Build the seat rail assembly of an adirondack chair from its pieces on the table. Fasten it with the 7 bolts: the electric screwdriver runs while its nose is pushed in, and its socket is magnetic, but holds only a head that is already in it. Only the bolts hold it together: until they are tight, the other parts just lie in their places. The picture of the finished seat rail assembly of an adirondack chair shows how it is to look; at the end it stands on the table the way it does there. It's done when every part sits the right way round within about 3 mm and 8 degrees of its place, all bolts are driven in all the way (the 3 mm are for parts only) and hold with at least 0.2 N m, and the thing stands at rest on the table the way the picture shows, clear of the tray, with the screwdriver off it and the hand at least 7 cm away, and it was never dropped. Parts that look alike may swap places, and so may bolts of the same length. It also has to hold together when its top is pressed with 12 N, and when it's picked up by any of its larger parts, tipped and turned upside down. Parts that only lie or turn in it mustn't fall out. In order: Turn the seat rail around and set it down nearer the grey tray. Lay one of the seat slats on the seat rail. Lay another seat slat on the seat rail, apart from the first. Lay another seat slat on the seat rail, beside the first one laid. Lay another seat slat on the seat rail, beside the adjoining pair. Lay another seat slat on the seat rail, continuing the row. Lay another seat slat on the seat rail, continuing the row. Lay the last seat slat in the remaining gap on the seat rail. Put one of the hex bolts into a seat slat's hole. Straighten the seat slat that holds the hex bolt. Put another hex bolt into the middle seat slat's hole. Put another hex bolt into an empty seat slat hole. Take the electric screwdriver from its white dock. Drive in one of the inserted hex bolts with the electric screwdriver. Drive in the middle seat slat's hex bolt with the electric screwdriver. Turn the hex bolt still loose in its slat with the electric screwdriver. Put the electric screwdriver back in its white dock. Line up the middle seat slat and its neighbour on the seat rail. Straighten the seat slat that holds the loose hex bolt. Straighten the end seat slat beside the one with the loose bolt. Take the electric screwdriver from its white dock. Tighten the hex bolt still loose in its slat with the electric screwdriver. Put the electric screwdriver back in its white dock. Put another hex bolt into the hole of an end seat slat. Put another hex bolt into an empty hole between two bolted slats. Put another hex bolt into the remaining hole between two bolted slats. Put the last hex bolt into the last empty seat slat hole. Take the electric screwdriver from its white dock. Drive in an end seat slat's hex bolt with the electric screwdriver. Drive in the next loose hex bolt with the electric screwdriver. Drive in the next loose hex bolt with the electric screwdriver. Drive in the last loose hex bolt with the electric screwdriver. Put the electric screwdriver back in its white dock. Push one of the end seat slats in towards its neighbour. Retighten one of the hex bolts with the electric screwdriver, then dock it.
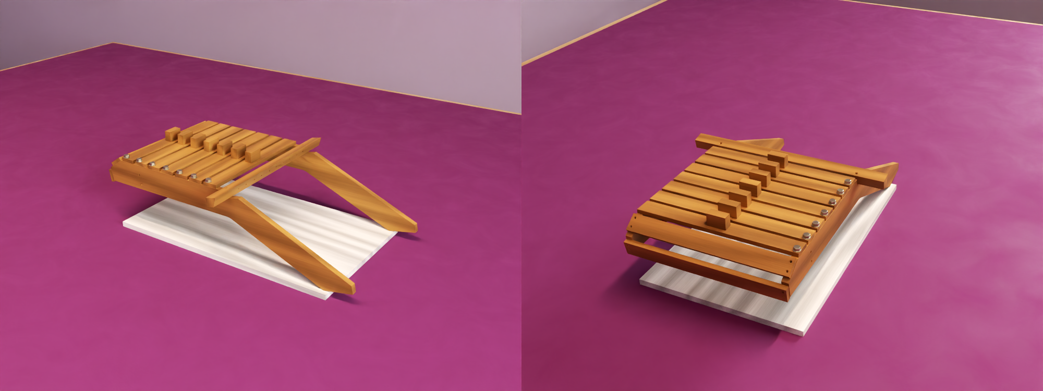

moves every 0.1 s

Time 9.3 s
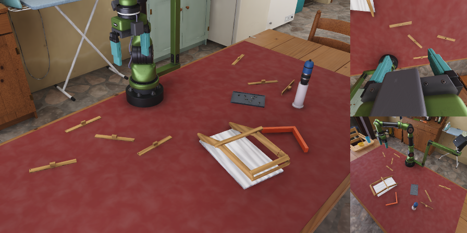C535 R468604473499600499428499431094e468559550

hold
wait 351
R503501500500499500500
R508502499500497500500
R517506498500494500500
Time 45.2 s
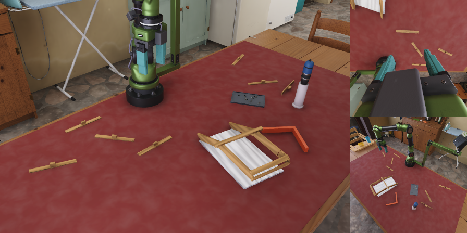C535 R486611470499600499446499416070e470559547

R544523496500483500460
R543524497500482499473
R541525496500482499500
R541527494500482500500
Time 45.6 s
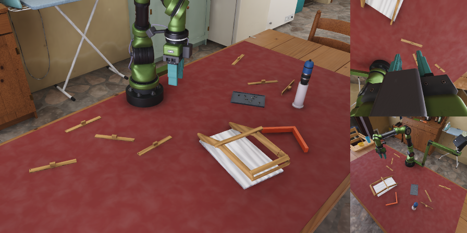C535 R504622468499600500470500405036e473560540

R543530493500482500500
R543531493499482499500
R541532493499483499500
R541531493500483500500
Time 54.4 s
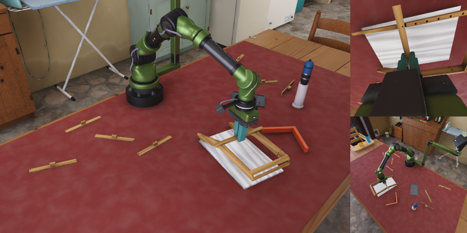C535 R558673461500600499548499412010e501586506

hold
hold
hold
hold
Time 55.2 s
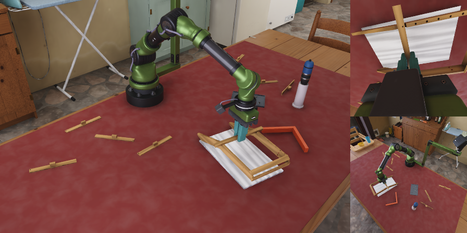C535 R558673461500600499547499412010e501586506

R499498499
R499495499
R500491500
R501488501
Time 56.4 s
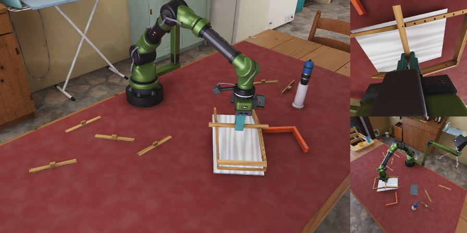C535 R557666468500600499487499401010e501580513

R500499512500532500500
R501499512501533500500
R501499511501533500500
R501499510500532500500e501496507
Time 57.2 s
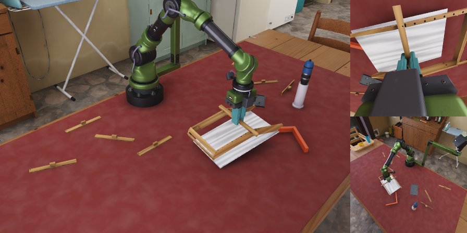C535 R557666477500600499411500454010e503576521

R498499508500532499500
R498500508500533500500
R498500509500533500500
R498499510500533500500
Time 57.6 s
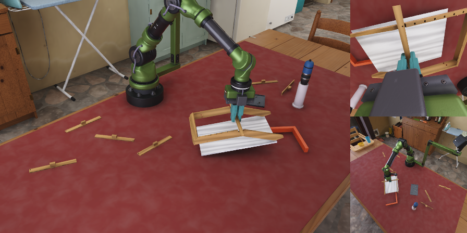C535 R556666480500600499400500501010e504574525

R498499509500532499500
R497499509500532500500
R496500508500532500500
R496501508500532500500
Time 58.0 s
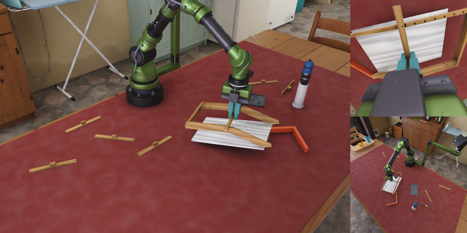C535 R555666484500600499412500547010e504573530

R497503507500527500500
R498506506499521499500
R499509503499513499500
R500511500
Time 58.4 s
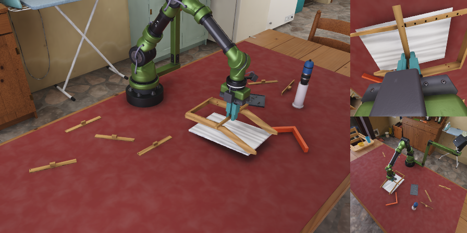C535 R554669486500600499427501569010e505572532

R500512499
R500511499
R500507500500500500500
R500504500
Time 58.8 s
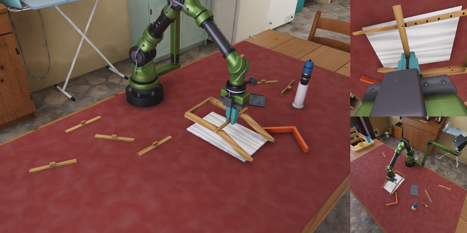C535 R554673486500600499427501569009e506574531

hold
hold
hold
hold
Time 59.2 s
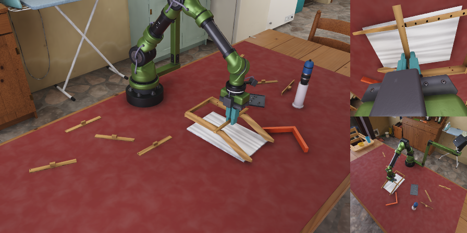C535 R554673486500600499428501570010e507574531

hold
hold
hold
hold
hold
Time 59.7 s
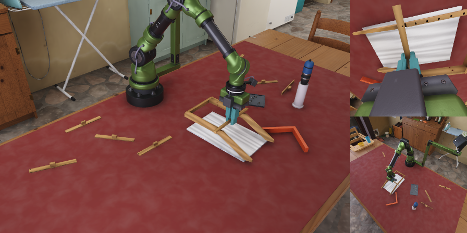C535 R554673486501600499428501569010e507574531

hold
hold
hold
hold
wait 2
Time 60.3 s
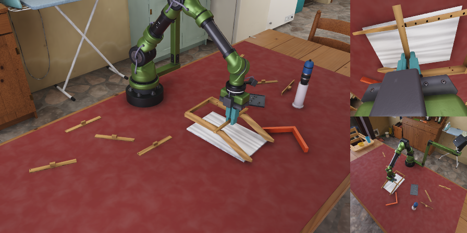C535 R554673486500600499428501569010e507574531

hold
hold
hold
hold
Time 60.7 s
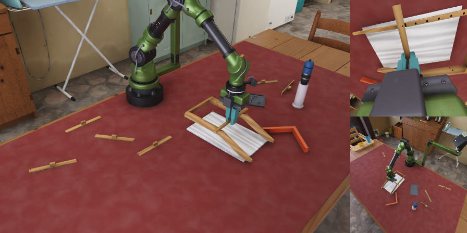C535 R554673486500600499427501569010e507574531

hold
hold
hold
hold
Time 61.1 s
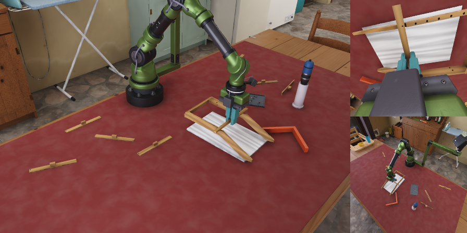C535 R554673486500600499427501569010e507574531

hold
hold
hold
hold
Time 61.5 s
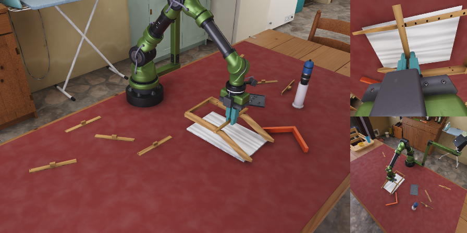C535 R554673486500600499428501569010e507574531

hold
hold
hold
hold
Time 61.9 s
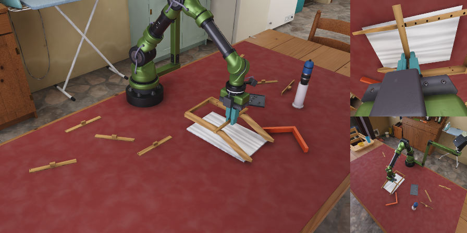C535 R554673486500600499428501569010e507574531

hold
hold
hold
hold
hold
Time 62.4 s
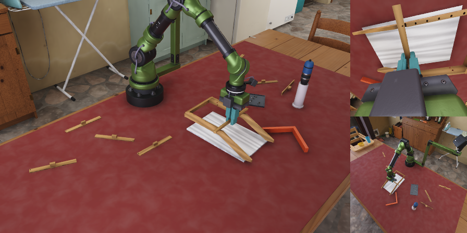C535 R554673486500600499428501569010e507574531

hold
hold
hold
hold
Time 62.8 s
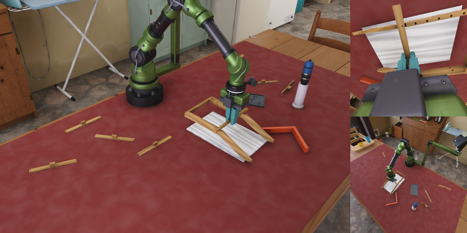C535 R554673486500600499428501570010e507574531

hold
hold
hold
hold
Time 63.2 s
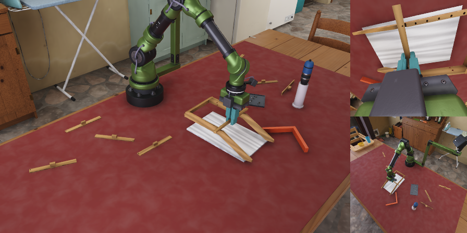C535 R554673486500600499428501569010e507574531

hold
hold
hold
hold
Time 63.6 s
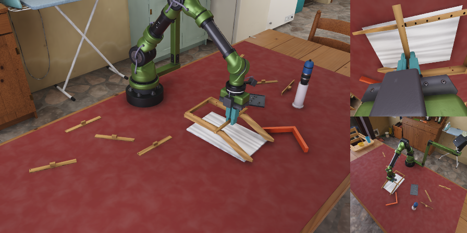C535 R554673486500600499427501568010e506574531

hold
hold
hold
hold
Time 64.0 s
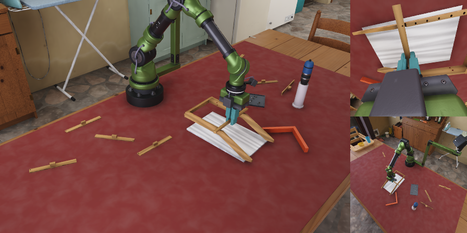C535 R554673486500600499428501569010e507574531

hold
hold
hold
hold
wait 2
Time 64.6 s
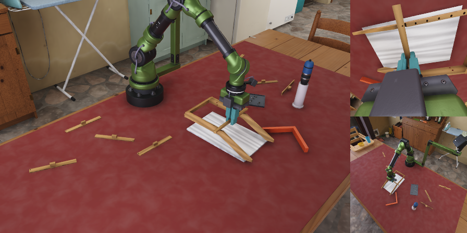C535 R554673486500600499428501569010e507574531

hold
hold
hold
hold
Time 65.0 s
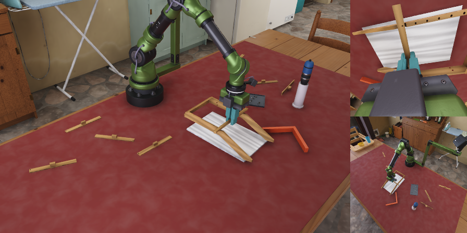C535 R554673486500600499427501569010e507574531

hold
hold
hold
hold
hold
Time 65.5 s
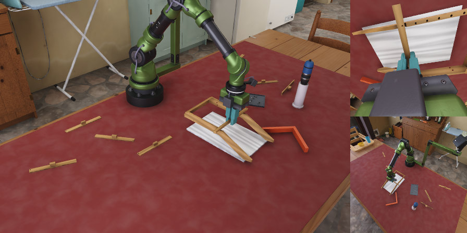C535 R554673486500600499428501569010e507574531

hold
hold
hold
hold
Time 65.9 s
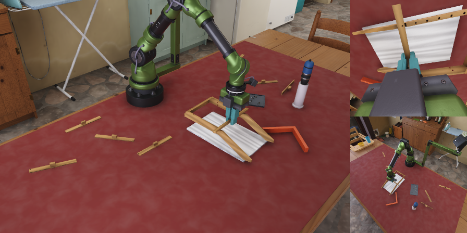C535 R554673486500600499428501570010e507574531

hold
hold
hold
hold
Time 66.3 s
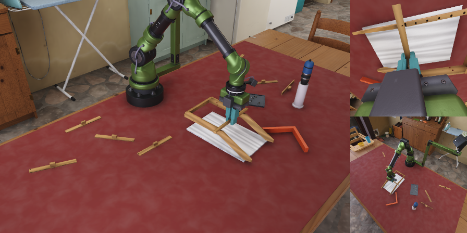C535 R554673486500600499428501569010e507574531

hold
hold
hold
hold
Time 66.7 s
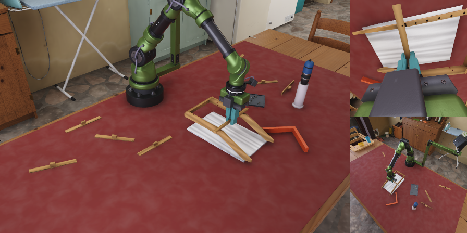C535 R554673486500600499429501570010e507574531

hold
hold
hold
hold
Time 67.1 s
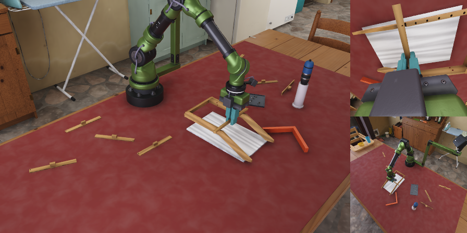C535 R554673486500600499428501569010e507574531

hold
hold
hold
hold
hold
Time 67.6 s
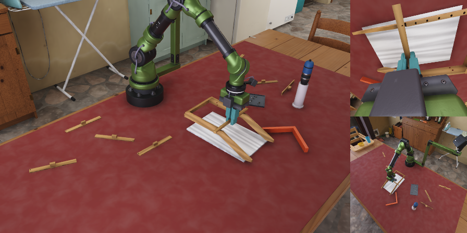C535 R554673486500600499428501569010e507574531

R500501500500500500520
hold
hold
hold
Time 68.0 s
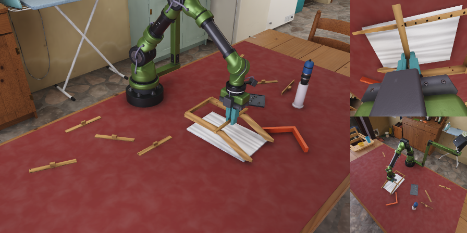C535 R554674486500600499428501569016e507574531

R500500500
hold
hold
R501497500
R501493500
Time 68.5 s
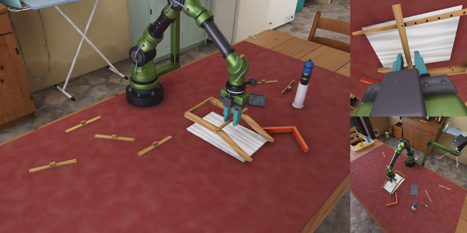C535 R554673486500600499428501569030e507574531

R500488500
R499484500500500500506
R499482500
R499483500
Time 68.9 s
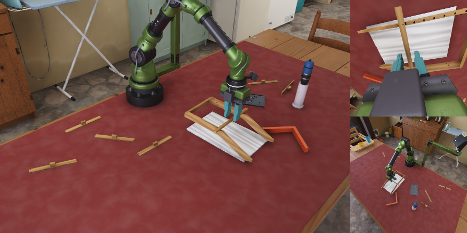C535 R554667486500600499428501569030e504572532

R499486499
R500490499
hold
hold
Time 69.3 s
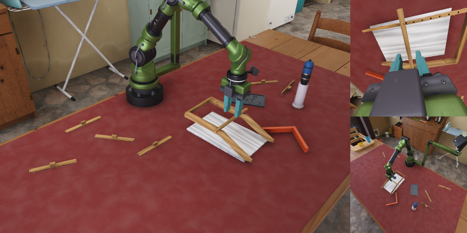C535 R554663485500600499428501569036e503571533

hold
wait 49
R500502500
R499506501
R499512501
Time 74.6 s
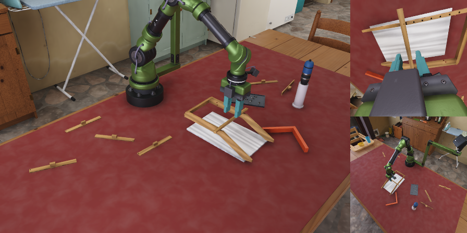C535 R554664486500600499428501569036e503571533

R499518501
R499520501
R500517500
R501512500
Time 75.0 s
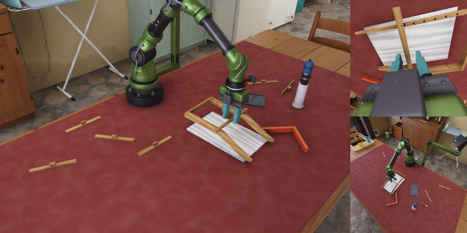C535 R554671486500600499428501569036e506573532

R501508501
hold
R500501500
R500500500500500500464
hold
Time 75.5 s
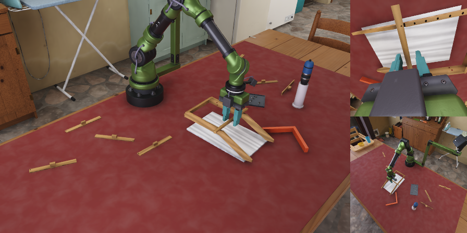C535 R554673486500600499428501569036e506573531

hold
hold
hold
hold
